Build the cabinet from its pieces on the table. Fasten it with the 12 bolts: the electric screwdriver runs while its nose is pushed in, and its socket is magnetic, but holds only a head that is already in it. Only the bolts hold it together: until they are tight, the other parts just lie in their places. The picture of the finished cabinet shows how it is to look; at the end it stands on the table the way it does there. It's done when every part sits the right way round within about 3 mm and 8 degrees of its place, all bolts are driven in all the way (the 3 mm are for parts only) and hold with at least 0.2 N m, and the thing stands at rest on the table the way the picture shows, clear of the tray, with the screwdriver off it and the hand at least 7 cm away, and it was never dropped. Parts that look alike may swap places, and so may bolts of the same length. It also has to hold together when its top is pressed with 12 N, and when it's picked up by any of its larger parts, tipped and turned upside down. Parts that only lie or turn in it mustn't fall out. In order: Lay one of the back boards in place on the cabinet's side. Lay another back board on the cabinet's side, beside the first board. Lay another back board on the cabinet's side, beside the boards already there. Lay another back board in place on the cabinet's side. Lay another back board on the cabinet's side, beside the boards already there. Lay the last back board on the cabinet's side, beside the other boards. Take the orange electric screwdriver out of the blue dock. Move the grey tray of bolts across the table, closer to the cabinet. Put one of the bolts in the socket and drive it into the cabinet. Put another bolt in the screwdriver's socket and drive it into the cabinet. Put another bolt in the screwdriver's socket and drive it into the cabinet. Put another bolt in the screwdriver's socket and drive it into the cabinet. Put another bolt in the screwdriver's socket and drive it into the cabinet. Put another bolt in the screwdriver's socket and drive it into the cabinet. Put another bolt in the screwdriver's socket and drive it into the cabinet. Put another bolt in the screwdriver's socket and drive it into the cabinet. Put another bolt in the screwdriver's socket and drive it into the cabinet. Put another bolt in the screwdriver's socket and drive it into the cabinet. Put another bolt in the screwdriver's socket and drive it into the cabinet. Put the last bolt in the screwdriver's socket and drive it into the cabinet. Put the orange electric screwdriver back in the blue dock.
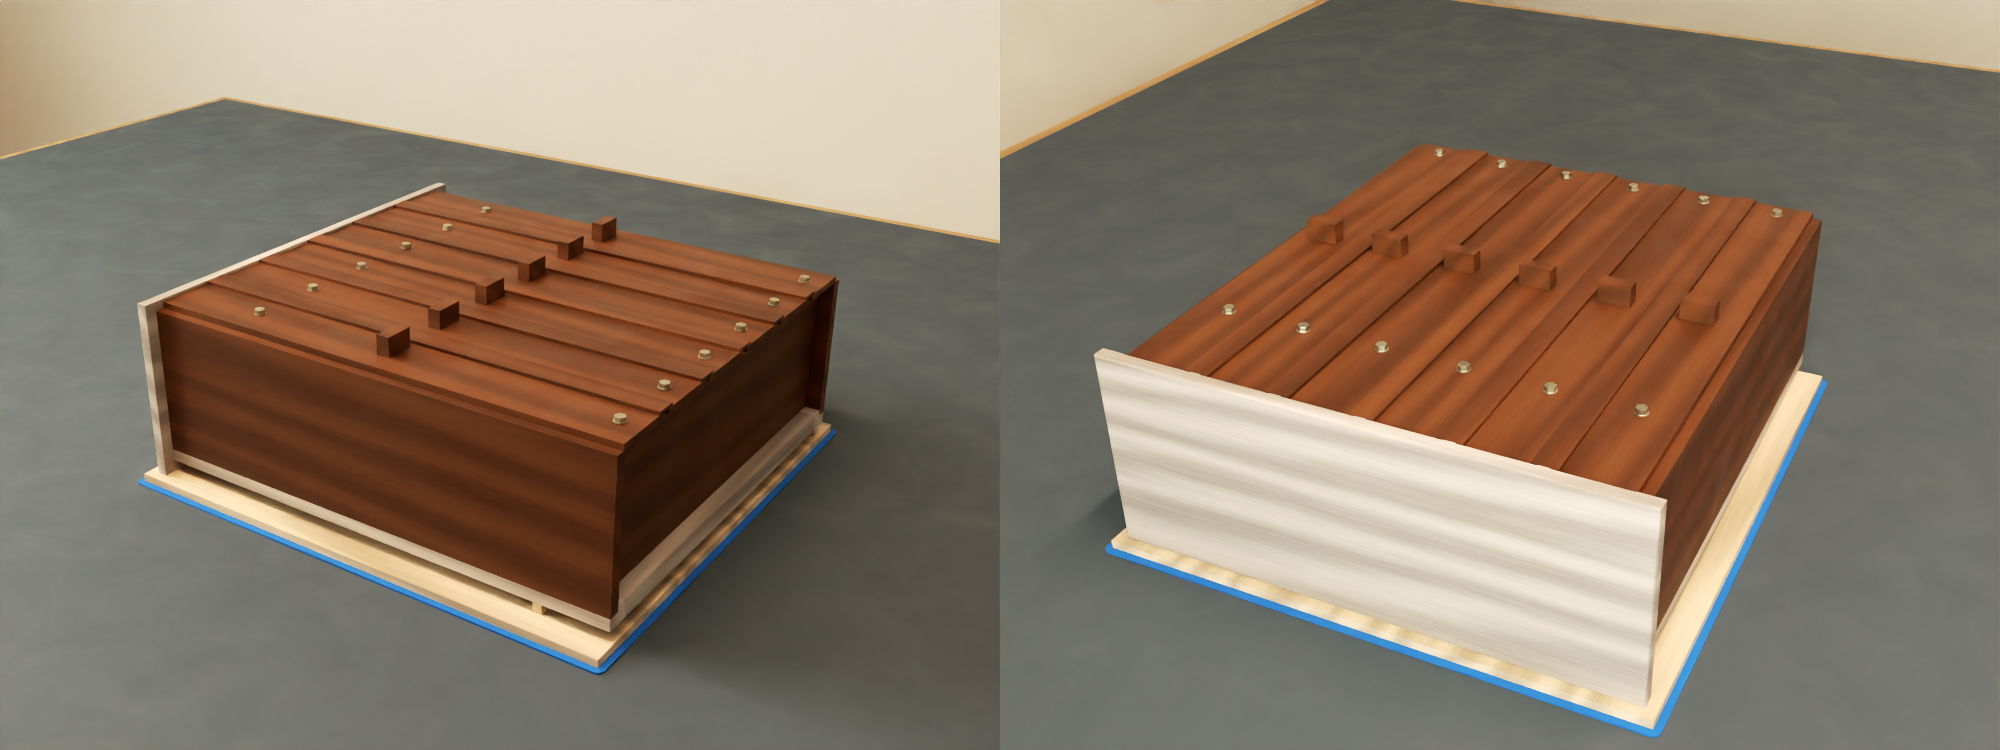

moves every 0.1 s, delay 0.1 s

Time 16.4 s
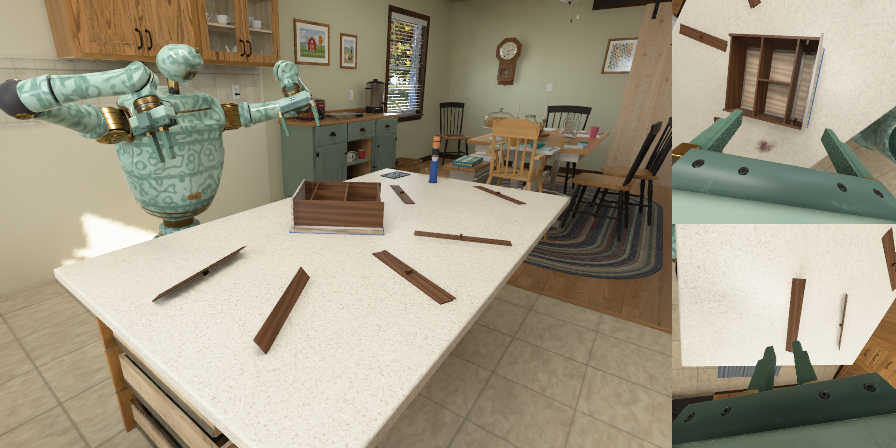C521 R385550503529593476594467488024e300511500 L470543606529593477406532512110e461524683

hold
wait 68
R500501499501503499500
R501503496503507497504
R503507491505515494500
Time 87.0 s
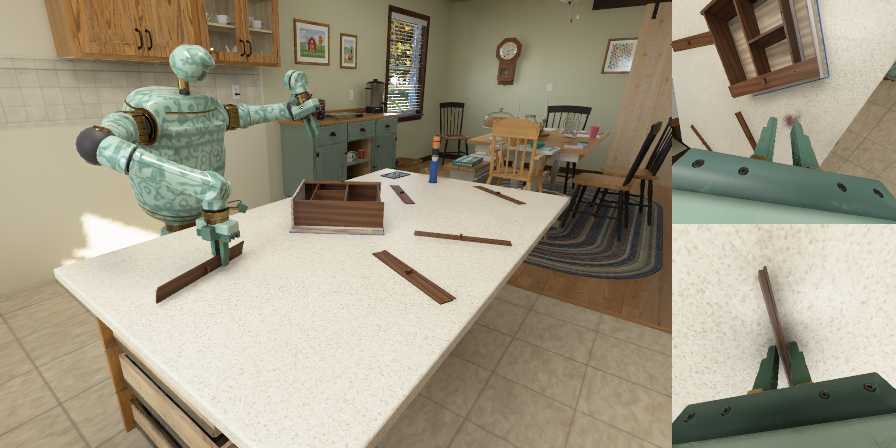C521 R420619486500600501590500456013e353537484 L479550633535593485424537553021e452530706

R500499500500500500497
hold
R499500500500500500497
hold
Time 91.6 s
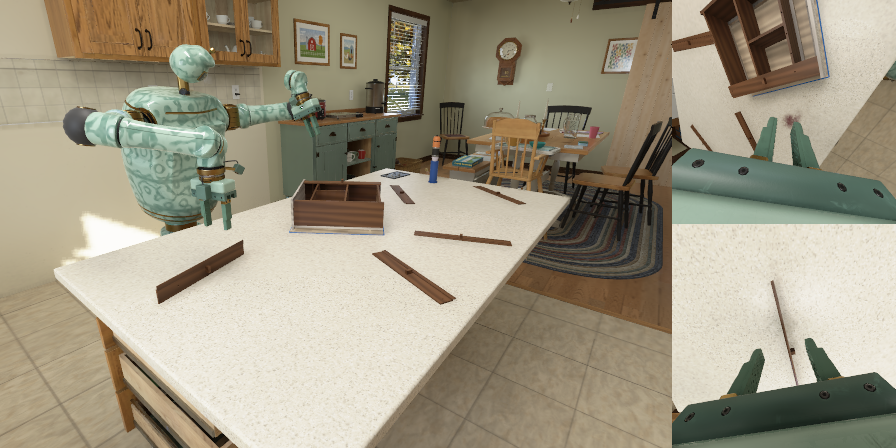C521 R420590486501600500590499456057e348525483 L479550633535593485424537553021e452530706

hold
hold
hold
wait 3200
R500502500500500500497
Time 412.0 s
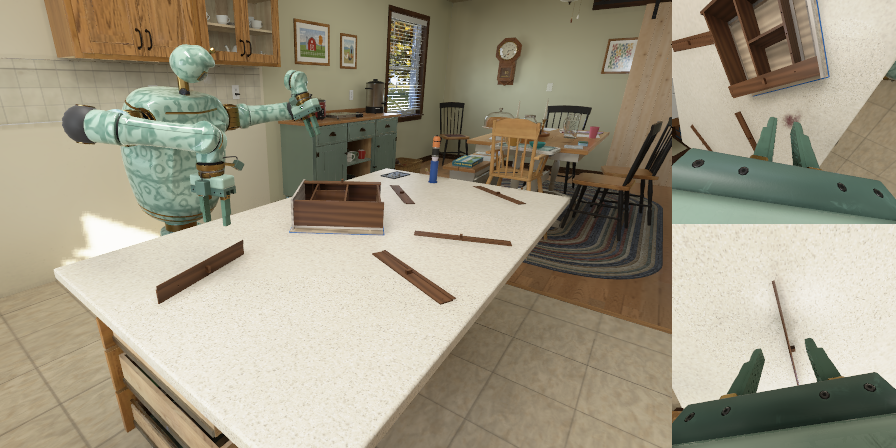C521 R420589486500600500590500456057e348525483 L479550633535593485424537553021e452530706

R500508500
R500517500500500500497
R500527501
R500533501499501500497
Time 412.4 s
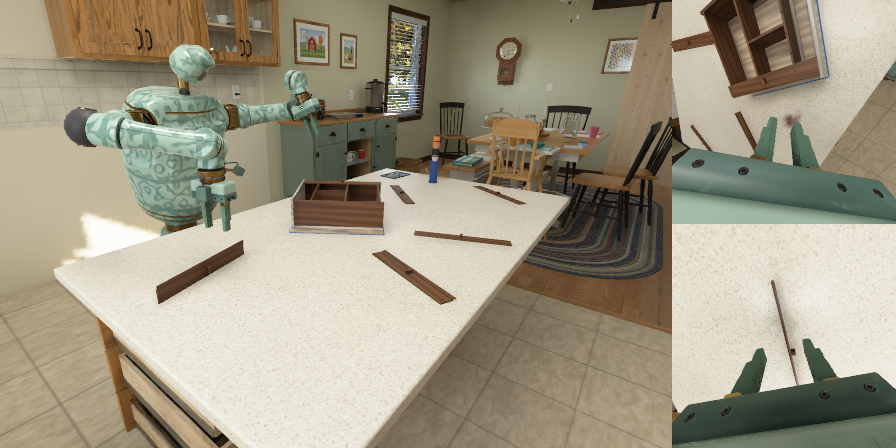C521 R420596486500600500590500456051e349528483 L479550633535593485424537553021e452530706

R500532500
R500528500500500500497
R500522500
R500518500500500499497
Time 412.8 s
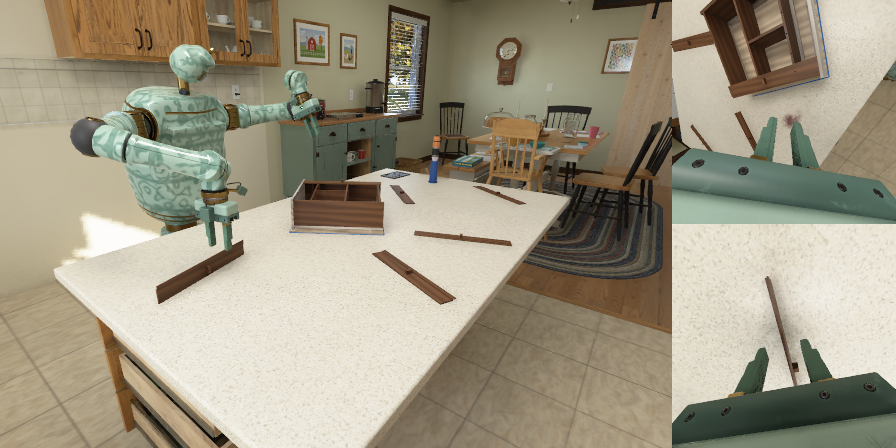C521 R420609486499600500590501456045e351533484 L479550633535593485424537553021e452530706

R500516500
R499513500500500500497
R500508500
R500505500500500500497
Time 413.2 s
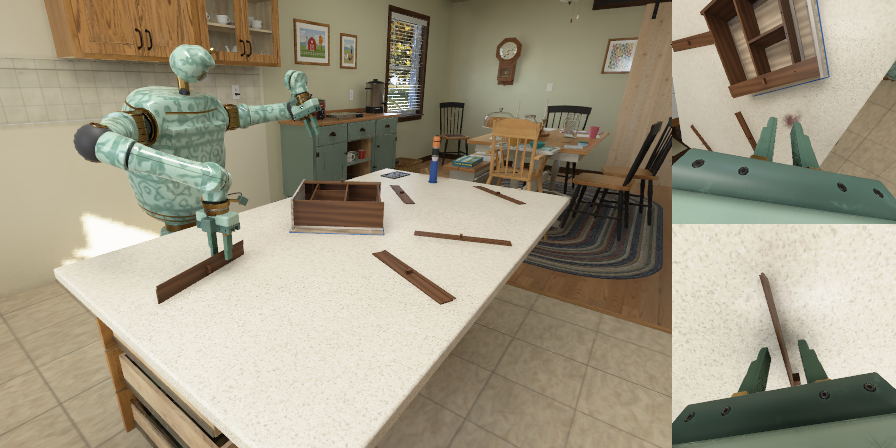C521 R420615486500600500590500455039e352536484 L479550633535593485424537553021e452530706

hold
R499500500500500500497
hold
R500499500500500500497
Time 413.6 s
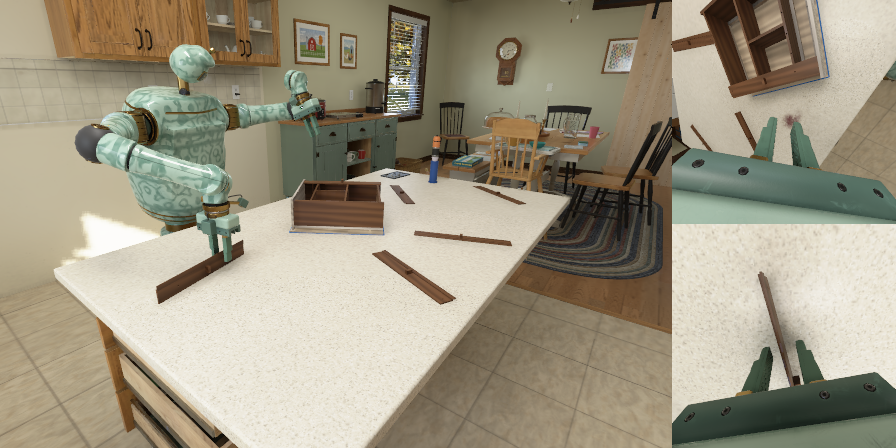C521 R420615486499600500590500455033e353536484 L479550633535593485424537553021e452530706

R500499500
R500499500500500499497
hold
R499500500500500500497
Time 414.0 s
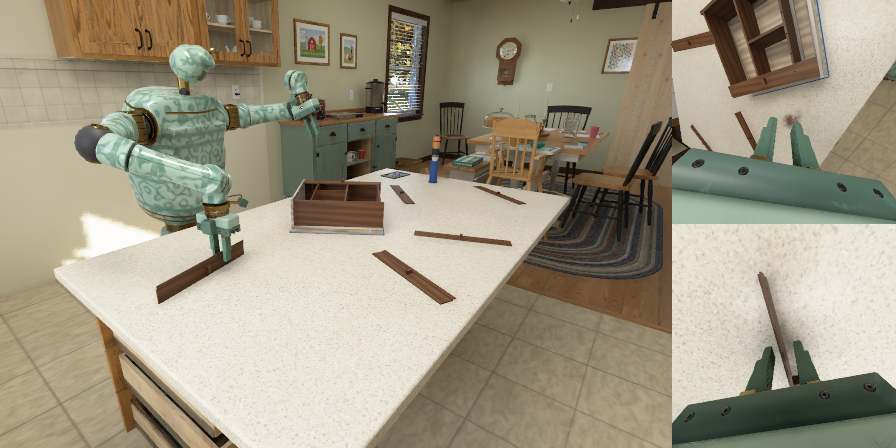C521 R421615486500600500590500456027e352536484 L479550633535593485424537553021e452530706

hold
R500499500500500500497
hold
R500499501499500500497
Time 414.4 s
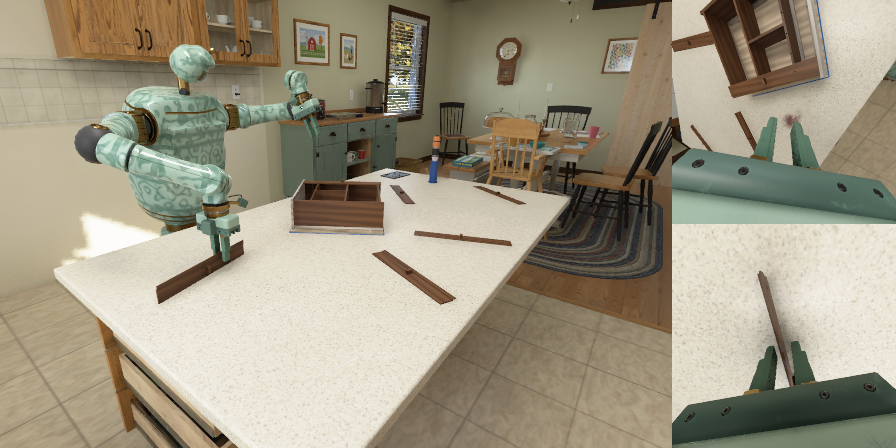C521 R421615486500600500590500456021e352536484 L479550633535593485424537553021e452530706

hold
R499500500500500500497
hold
R499499500500500500497
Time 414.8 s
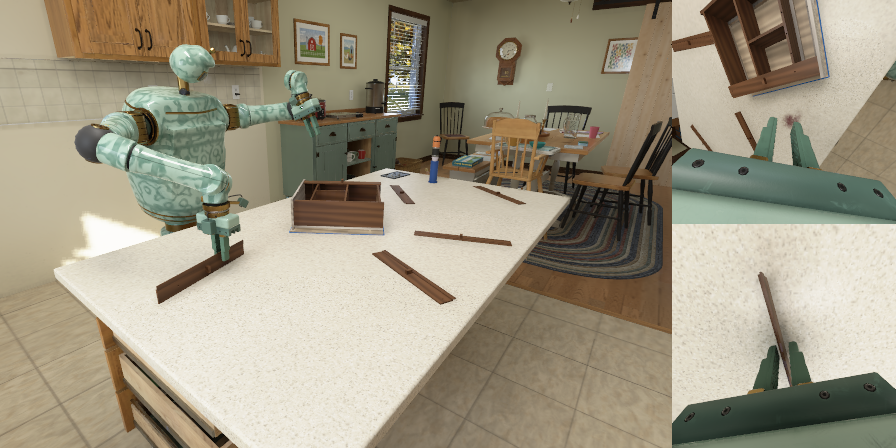C521 R420615486500600500590500456015e352536484 L479550633535593485424537553021e452530706

hold
R500499500500500500497
R500500500
R500500500500500500497
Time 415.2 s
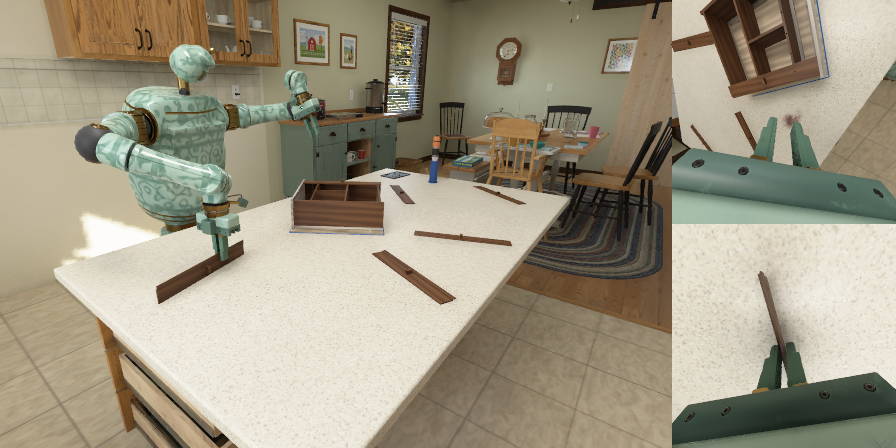C521 R421615486500600500590500456009e352536484 L479550633535593485424537553021e452530706

hold
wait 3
R499500501500500500508
hold
hold
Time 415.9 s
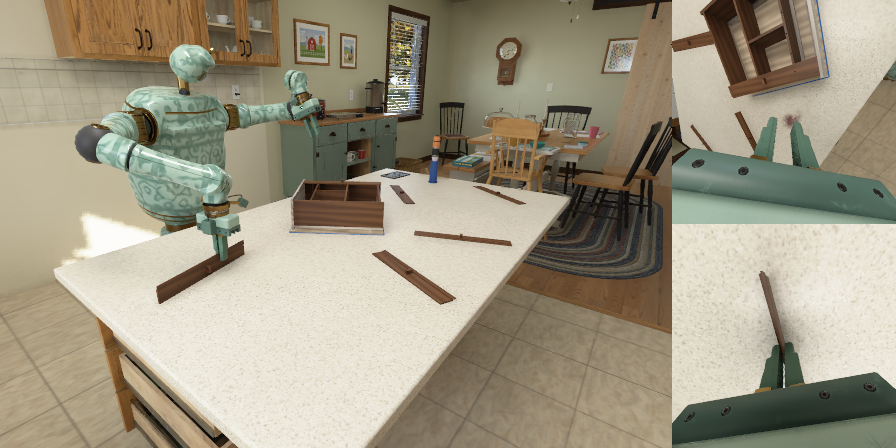C521 R420615486500600499590500456005e352536484 L479550633535593485424537553021e452530706

hold
hold
R500499500
hold
hold
hold
hold
hold
hold
R499500500
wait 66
R500499500500500500490
R500498500 L499501496499500501500
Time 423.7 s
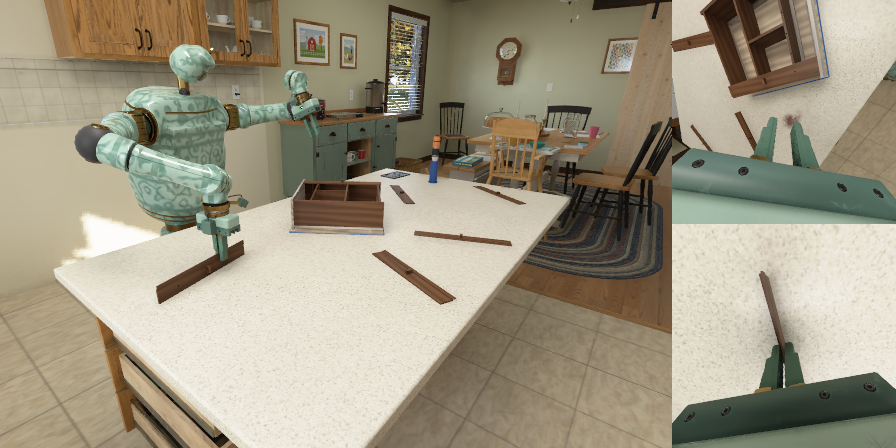C521 R420615486500600500590500456005e353536484 L479550633535593485424537553021e452530706

R499496500 L497502491499500503500
R499493500 L494505480497499506500
R500489500 L492508469495498508500
R500483501 L490511458494498511500
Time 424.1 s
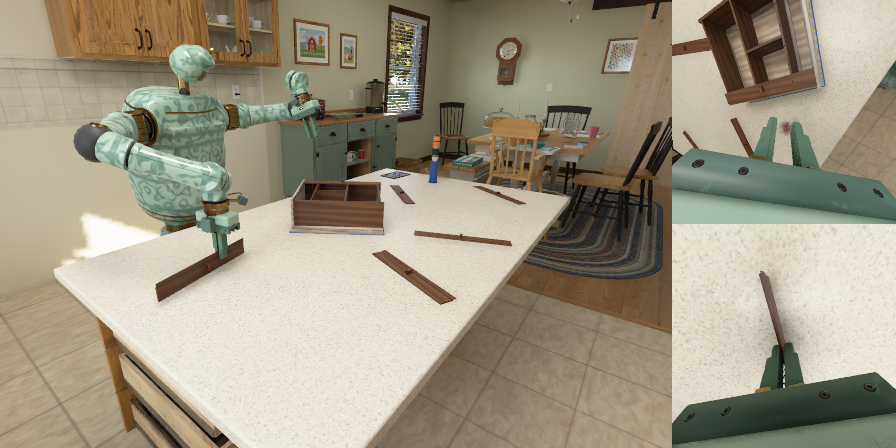C521 R420612486500600499590500456004e352535484 L477553624527594482420533550021e455531700

R500477503500499499500 L489512453493498513500
R502474510500495498500e496486500 L488513450493498514500
R506475520499489496500 L488513449492498514505
R510478532498483494500 L488512449492498515500e508517461
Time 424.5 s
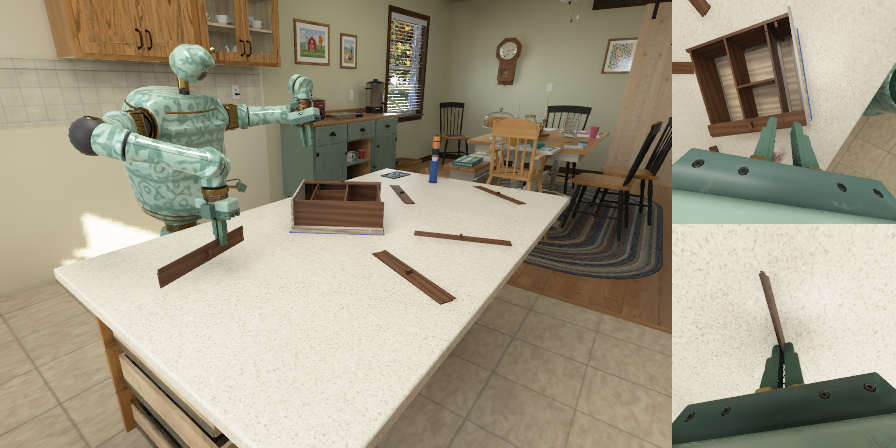C521 R422602490503600499593496463004e350530483 L472558603508596473413520545026e459534684

R513483543498477491500 L489512450493498515500
R516485549499474490500 L490510453493498514500
R518484553500472489500 L489508456493498512500
R518485553501472489500e513494504 L491506467495499509500
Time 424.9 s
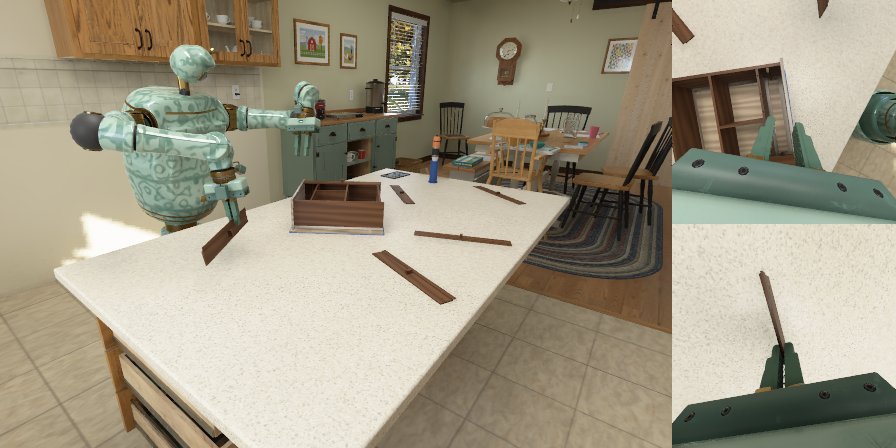C521 R429595510518598500598482500004e353528484 L467563582488593465409505542026e461540668

R518486553502473488500 L495505478497499506503
R518486553503473489500 L499503488498499503500
R517485554504472489500 L500500496498500501495
R516485555506472489500 L499499500499500500500
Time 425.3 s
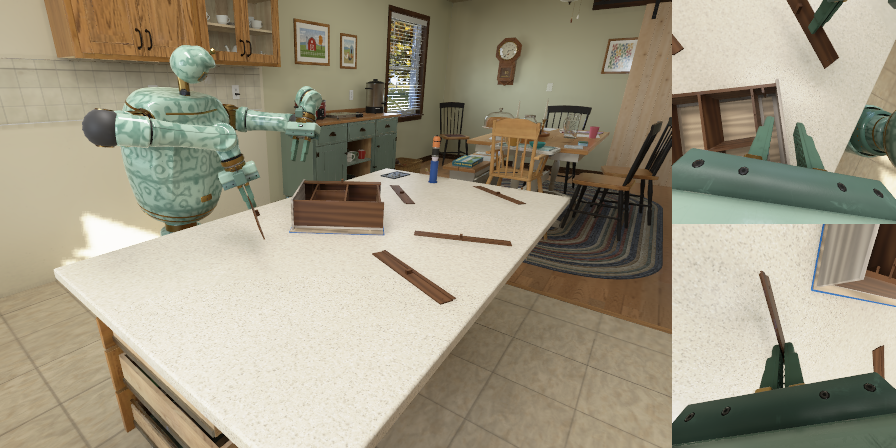C521 R437589533531594513586466538004e360527486 L466565576483591462409500541024e461542662

R515485555507472490500
R515485555508472491500
R515485556509472492500
R514486553509474493500
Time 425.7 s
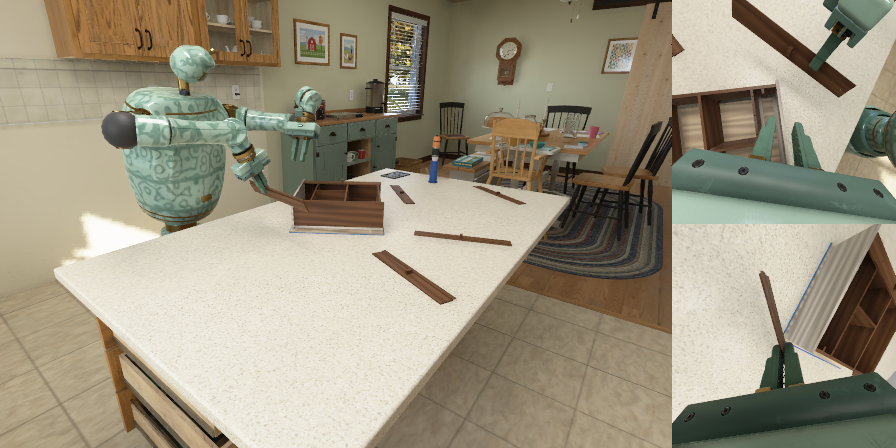C521 R443583556533587537559451564004e370529491 L466565576483591462409500541024e461542663

R512486550509476493500
R509489539507481495500
R506493526505487497500
R503496514503493498500
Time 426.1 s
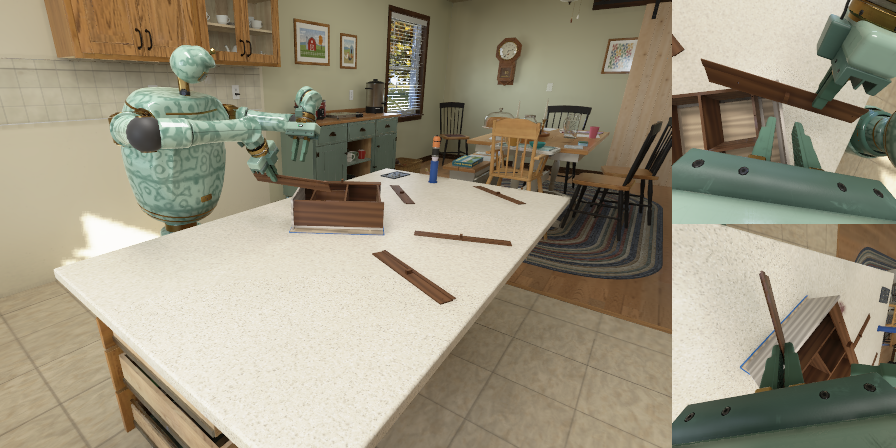C521 R448579573525581553535441573004e379532496 L466565576483591462409500541024e461542663

R501498506502497499500
hold
hold
hold
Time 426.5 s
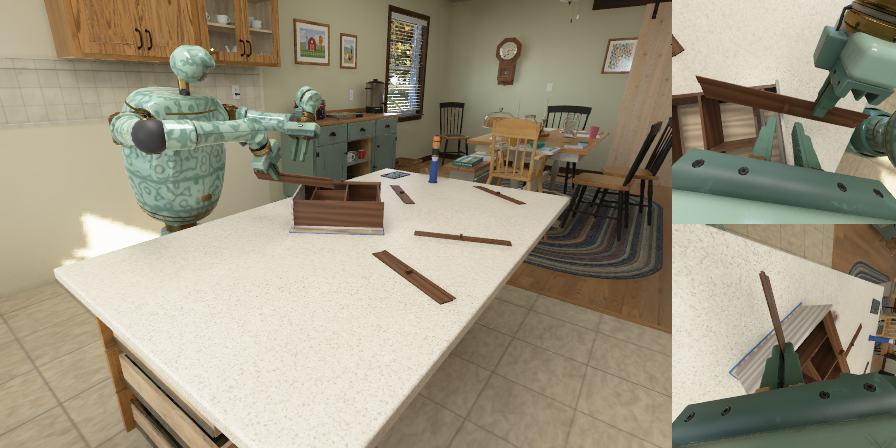C521 R448579574525580555533439572004e380533497 L466565576483591462409500541024e461542663

hold
hold
hold
hold
R499499500
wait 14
L499500500
L499504499
L498509498
L497516497
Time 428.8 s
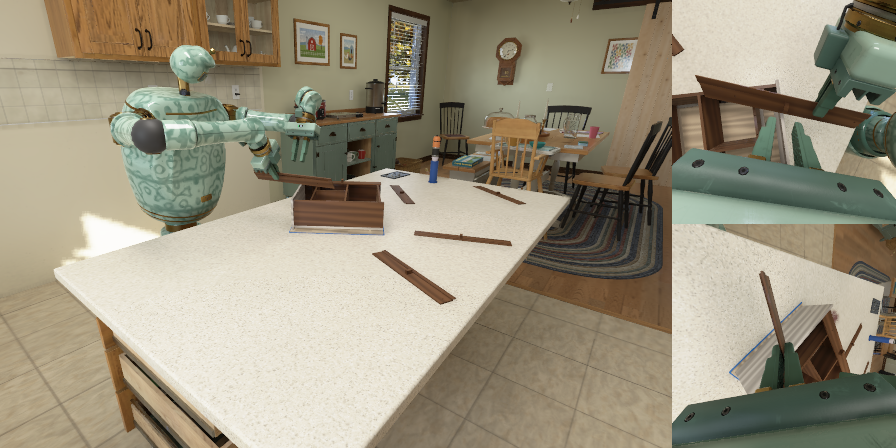C521 R448578574525580555533440572004e380533497 L466566576483591462409500541024e460543662

L496521496499500500500
L495520495
L495517494
L495512492
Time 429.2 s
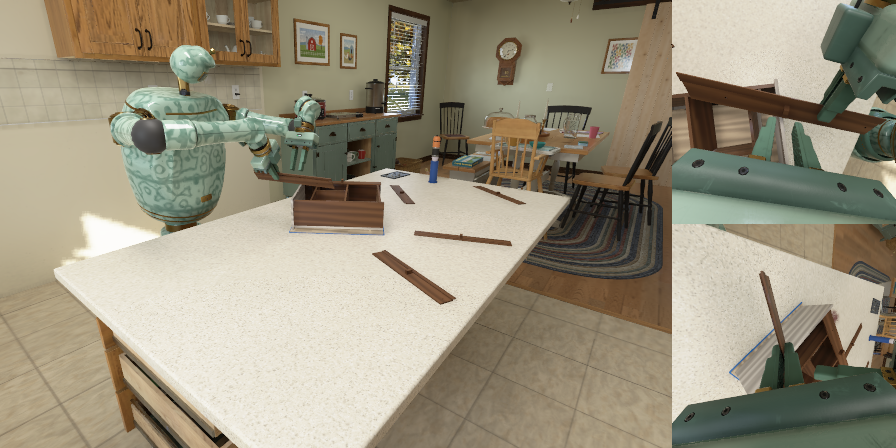C521 R448578574525580555533440573004e380533497 L464574574483591461409500541024e460549662

L496509492
L497506494
L498503496
hold
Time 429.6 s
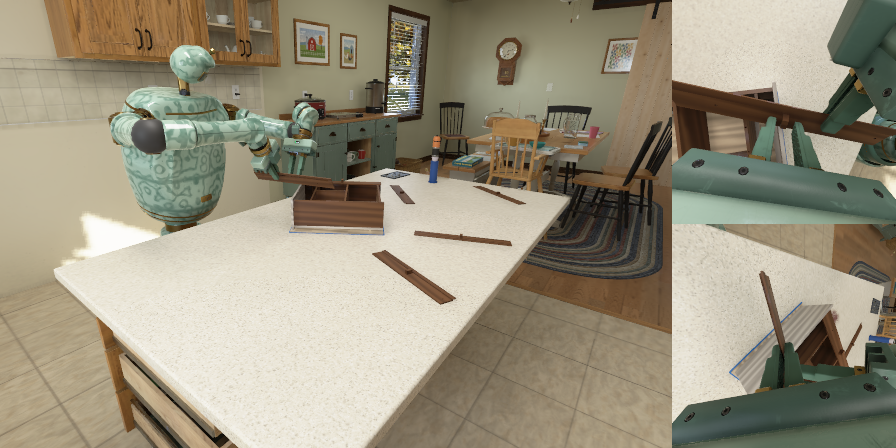C521 R448578574525580555533440572004e380533497 L463578571483591461409500541024e459551660

hold
L499499500500500501476
hold
hold
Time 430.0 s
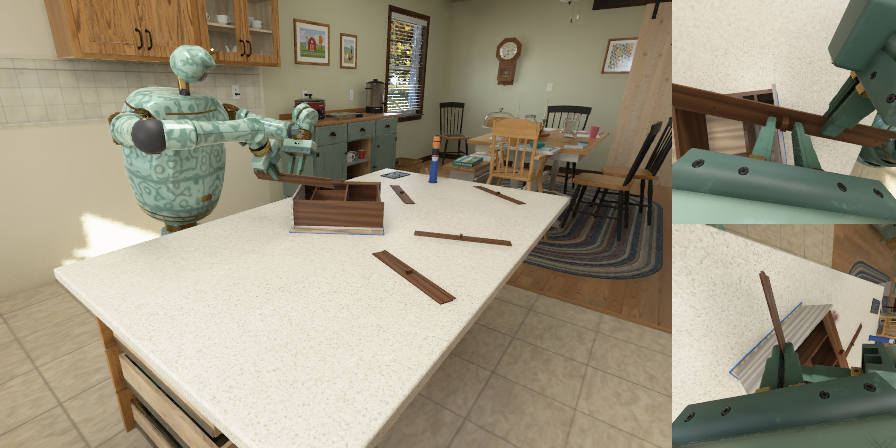C521 R448578574525580555533440572004e380533497 L463578570482590461409499541008e459551659

hold
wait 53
R500499500500500499516
hold
R499500500500500500500
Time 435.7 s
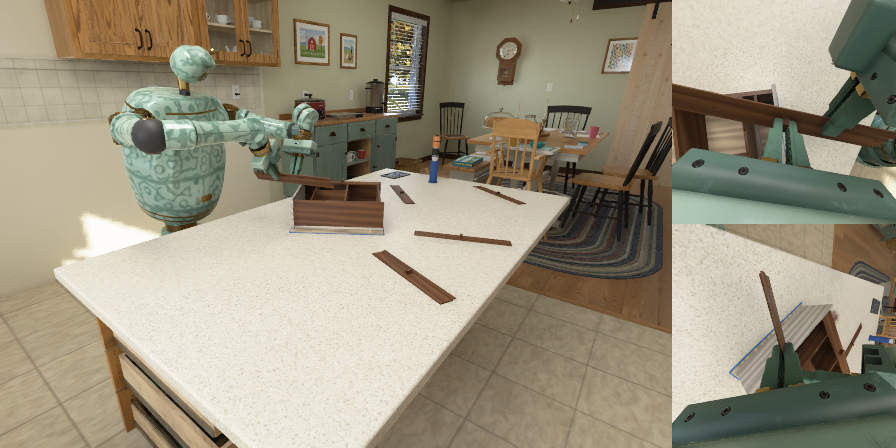C521 R448578574525579555532439573020e380533497 L463578570482590461409500541007e459551659

R499500500
R499498499
R499495497e497494499
R497490493
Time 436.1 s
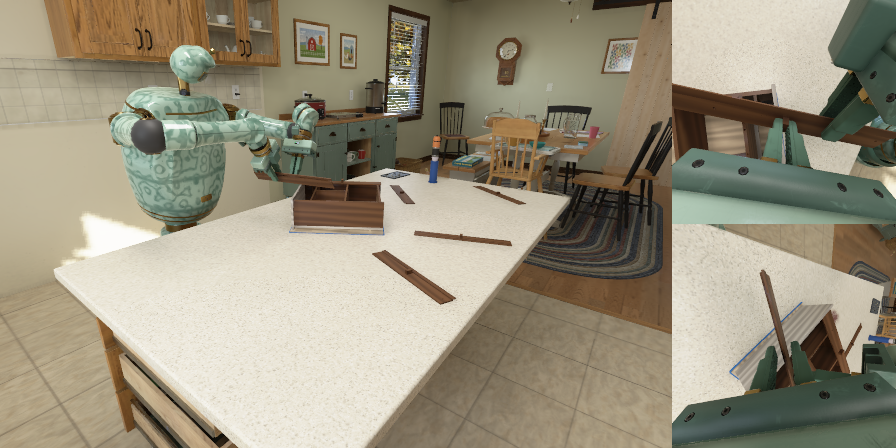C521 R448578574525580555533439572020e379532496 L463578570482590461409499541007e459551659

R495484489
R493480484499501500500
R492478478497503501500
R489478472494506502500
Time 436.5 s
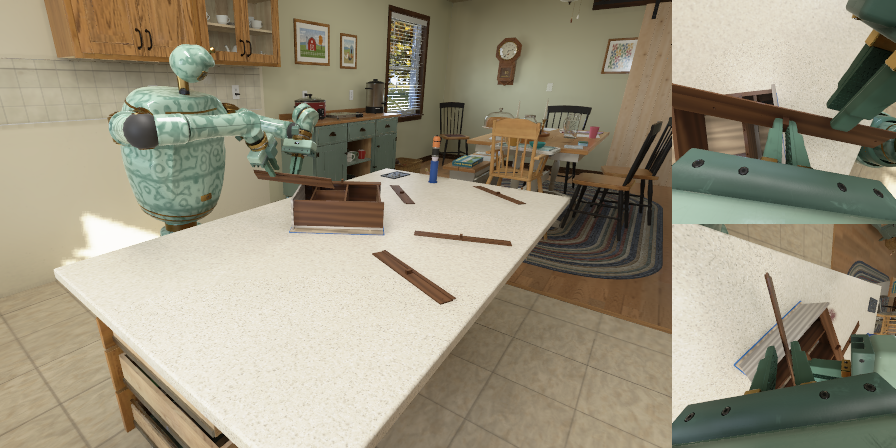C521 R446571568526580554534440573020e374528493 L463578570482590461409499541007e459551659

R486480464491509502500
R484483457488511503500
R483484452486514503500
R482483450484515503500
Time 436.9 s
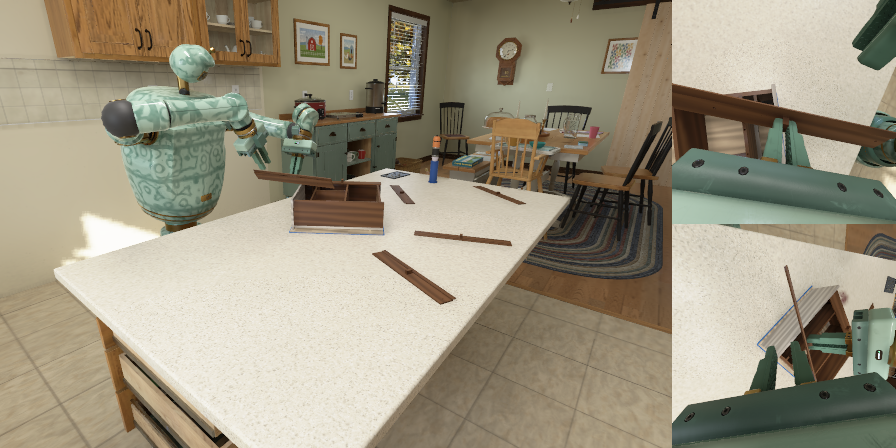C521 R440563551529588538546452575020e363519489 L463578570482590461409499541007e459551659

R482483450484516502500
R483483450484516501500
R483484450485516500500
R484484452486515499500e475485499
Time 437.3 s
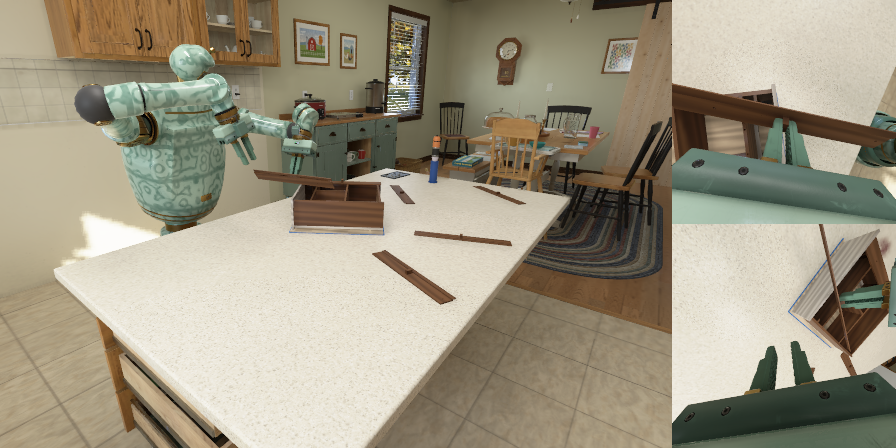C521 R432556530533594510564469570020e351512487 L463578570482590461409499541007e459551659

R485485457487514499500
R488488466489512499500
R492492477492508499500
R496496487495504500500
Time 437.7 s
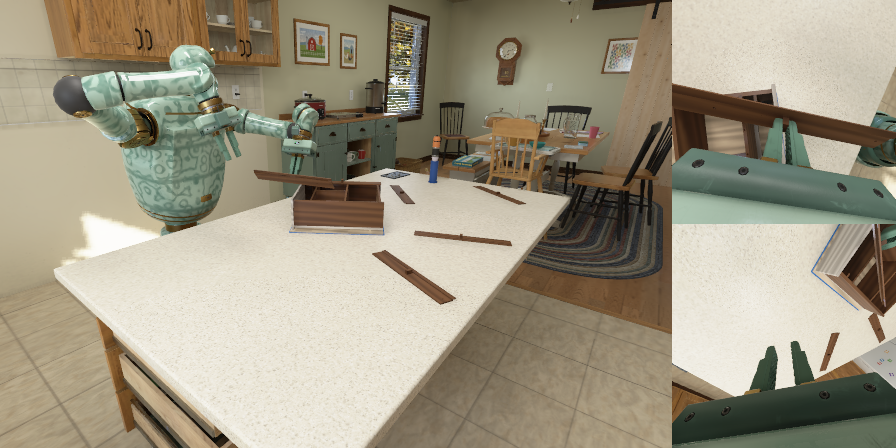C521 R426550514535593488576479561020e343509487 L463578570482590461409499541007e459551659

R498499495
R499499499499501500500 L500500501
L500499501500499499500
L502499502501495499500
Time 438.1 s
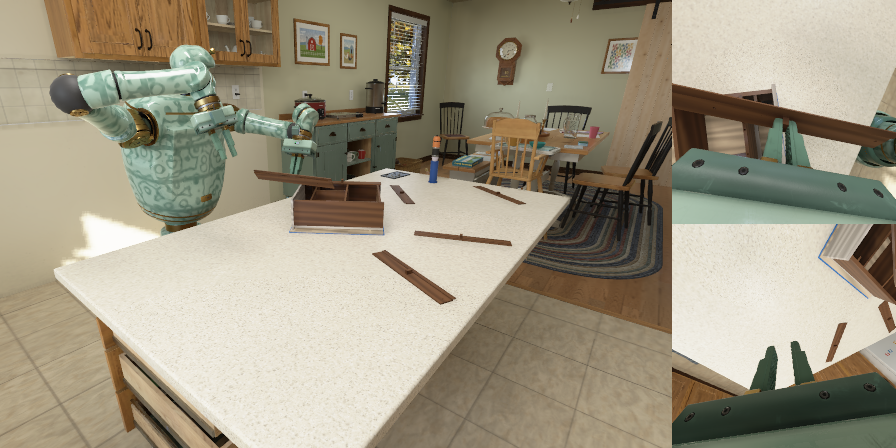C521 R425550511535593485578481560020e343508487 L463579570482590461409499541007e459551660

L505500504503490499500
L510500509505481499500
L514500513507472499500
L517500516509465500500
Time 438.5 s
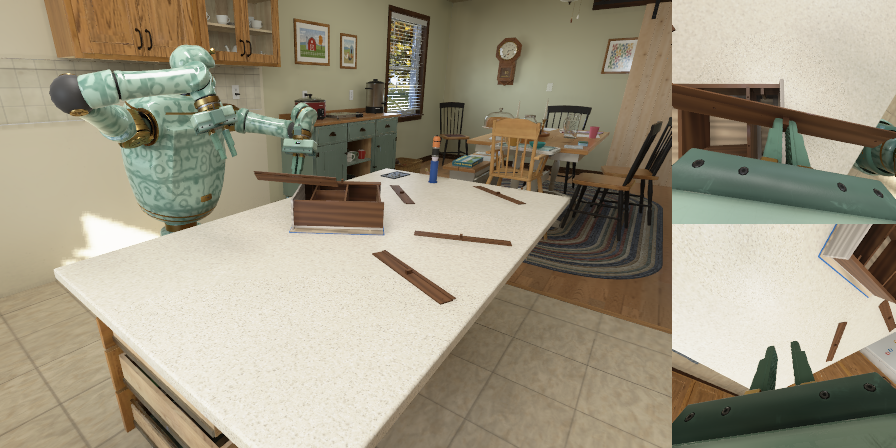C521 R425550511535593485578481560020e343508487 L466579573492593464402499520007e460547662

L519501517510461501500
R500500500 L519500518510460502500e501481500
L518499519510460503500
L517499519509460505500
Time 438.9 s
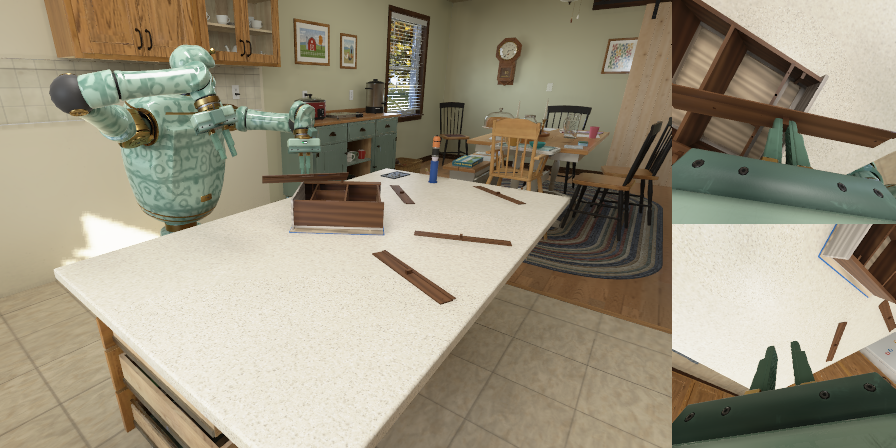C521 R426550511535593485578481560020e343508487 L475579580507597478407499463007e461539663

L516499519508459506500
L515499519508459507500
L514499518506460508500
L514500517504460509500
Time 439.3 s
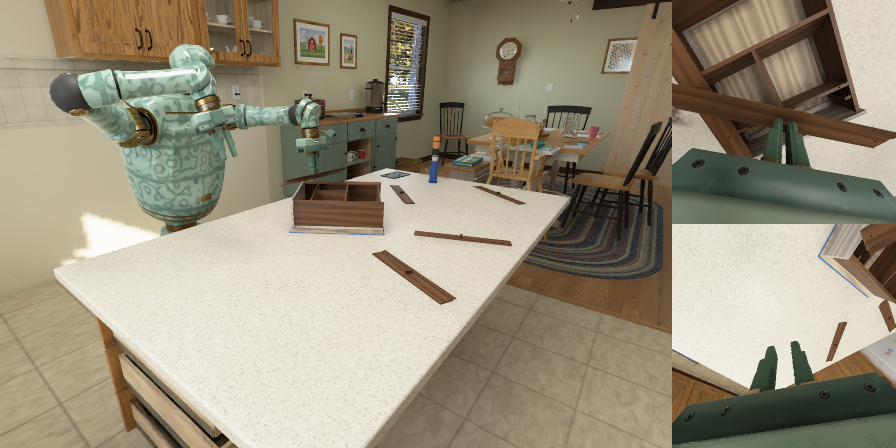C521 R426550511535593485578481560020e343508487 L482579588506600495446499416007e460530661

L514500516503460510500
L514500516502460510500
L514500515500460510500
L514500515498460510500
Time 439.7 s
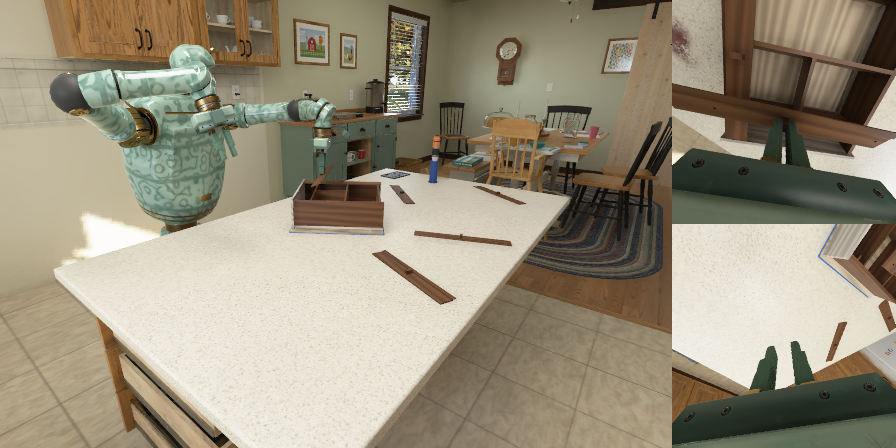C521 R426550511535593485578481560020e343508487 L488580595493600499504499400007e460527662

L514500514497460509500
L515499513496460509500
L516499513494460508500
L516499513493460507500
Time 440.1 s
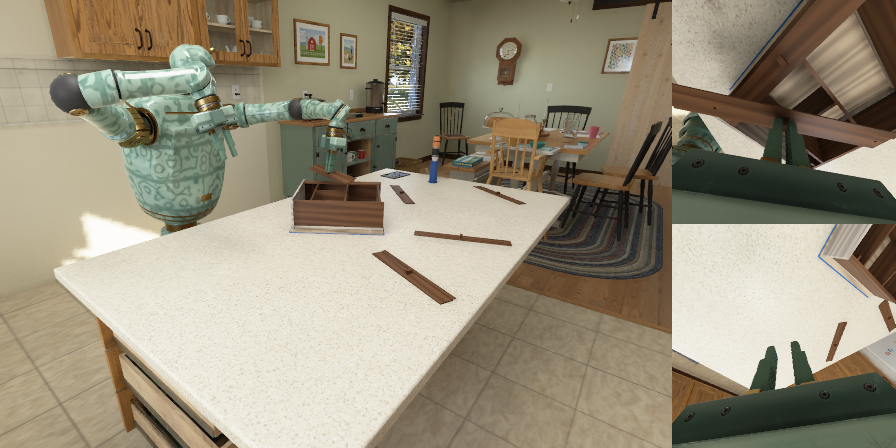C521 R426550511535593485578481560020e343508487 L495580601483597486561499421007e460527668

L516499512492460506500
L517500511491462505500
L517502511491465503500
L514505510493472502500
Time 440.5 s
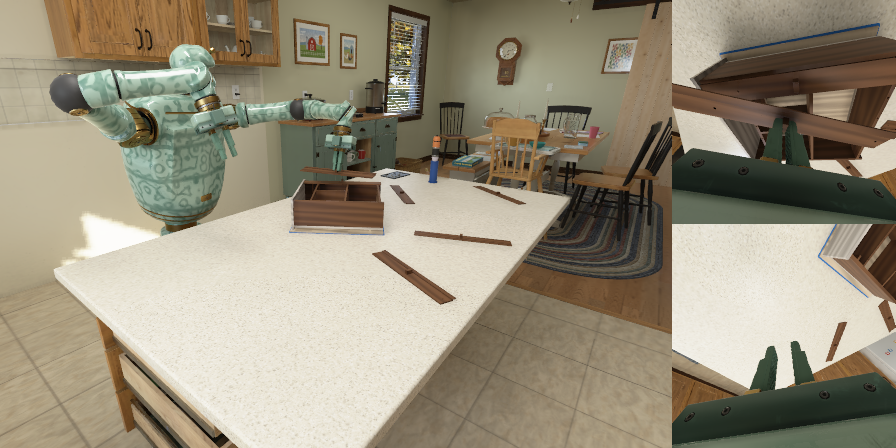C521 R426550511535593485578481560020e343508487 L502580606489593465595499468007e460528681

L509508507495481501500
L505510504497490500500
L502508502
L500505501
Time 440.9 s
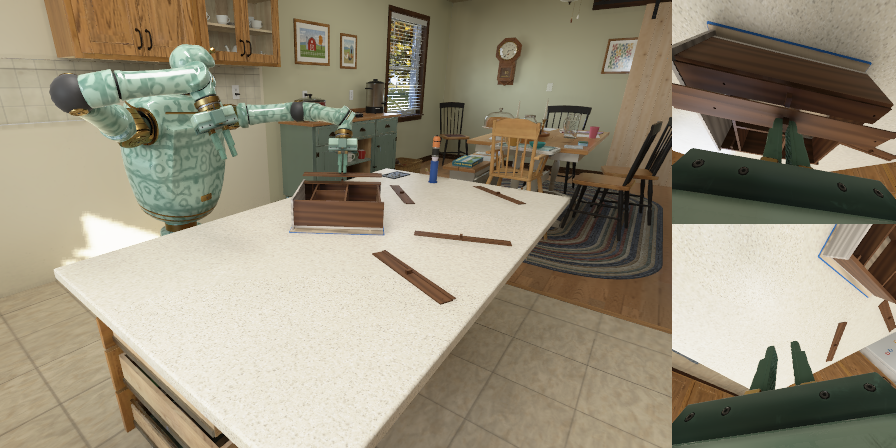C521 R426550511535593485578481560020e343508487 L506584609497591458600500492007e459531686

L499502500500500500500
hold
hold
hold
hold
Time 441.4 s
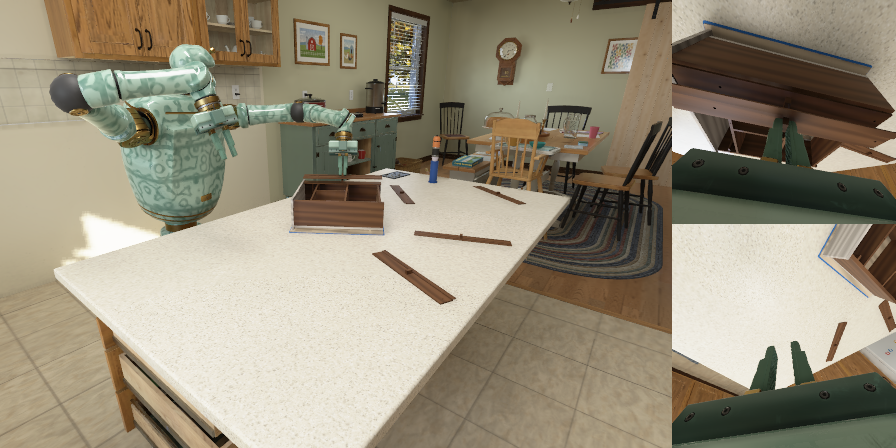C521 R426550511535593485578481560020e343508487 L506585609497591458600500492007e459531686

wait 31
L500501496
L500503490
L499505486
L499506485
L499507489
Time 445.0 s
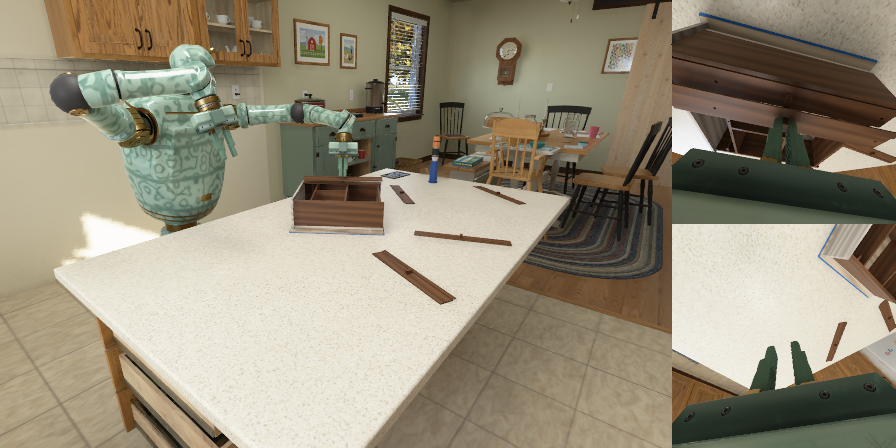C521 R426550511535593485578481560020e343508487 L506587604497591458600500492007e460532681

L498509493
L499508497
L499506499
L499504500
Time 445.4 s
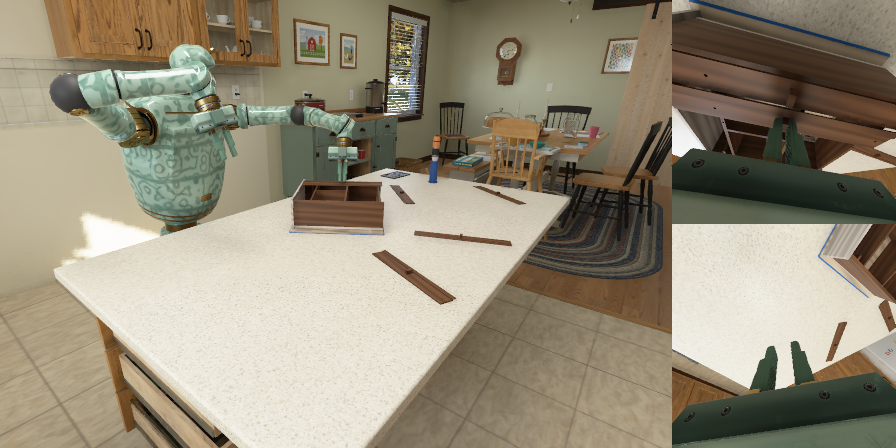C521 R426550511535593485578481560020e343508487 L506590601497591458600500492007e460534679

L498502501
hold
L498500501
L499500500500500500500
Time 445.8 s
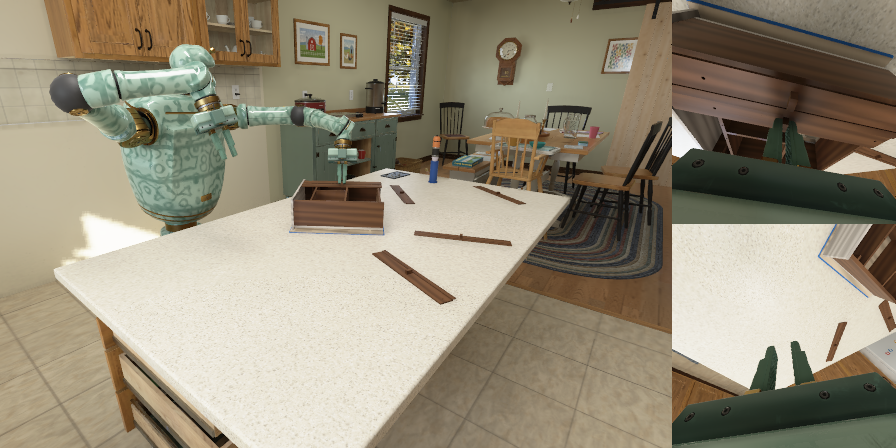C521 R426550511535593485578481560020e343508487 L505591601497590458600500492007e460534680

L499500500
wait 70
L499500500500500500515
L499500500500500500513
hold
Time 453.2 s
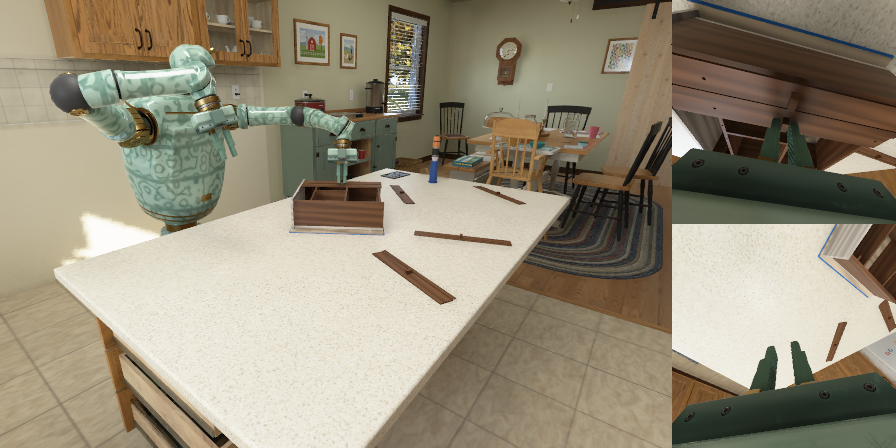C521 R426550511535593485578481560020e343508487 L505592601497590457600500492020e460534680

hold
hold
L500497500
L500494500
L499488501
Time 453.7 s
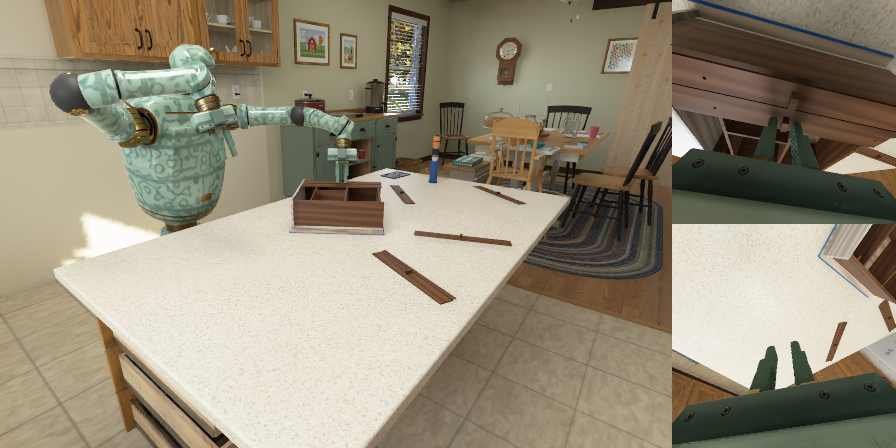C521 R426550511535593485578481560020e343508487 L505590601497590457600500493020e460534680

L498480502
L494471505498501501500
L488467509496503501500
L482466516494505501500
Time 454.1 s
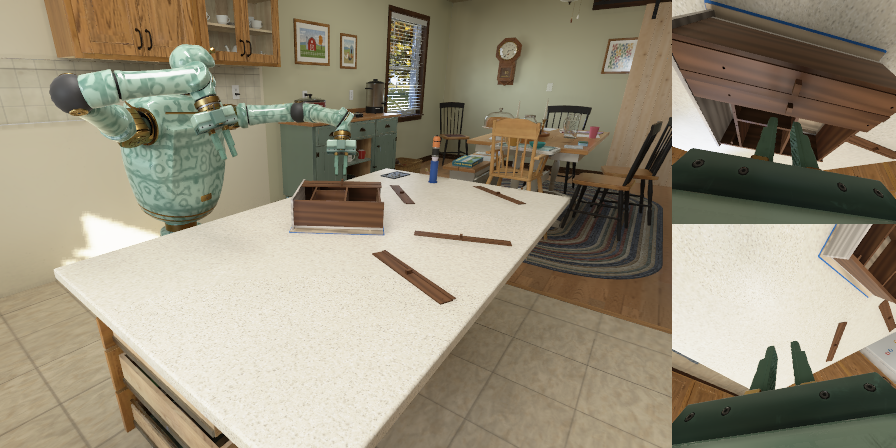C521 R426550511535593485578481560020e343508487 L503579603496589455600500491020e459529685

L476468522492507502504
L471467526491508503500
L469468528491508503500
L468467528490508503500e481495539
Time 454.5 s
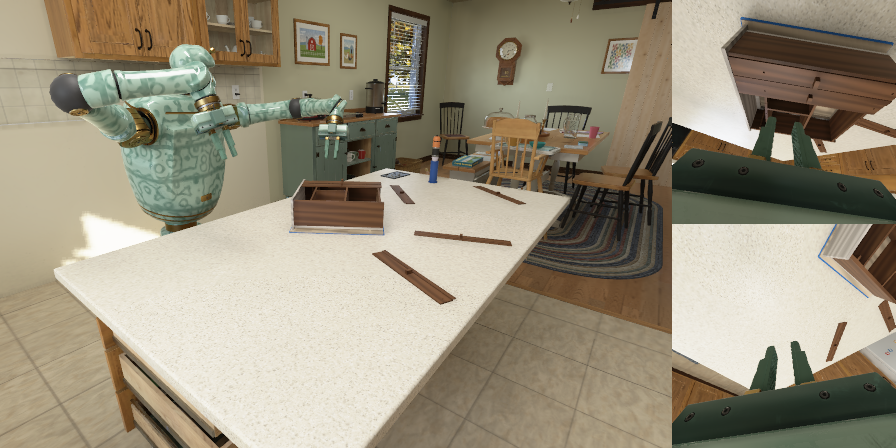C521 R426550511535593485578481560020e343508487 L492566614488583445598501481024e454527701

L468467528490508503500
L470469527491507502500
L473473525492506502500
L479478519493505502500
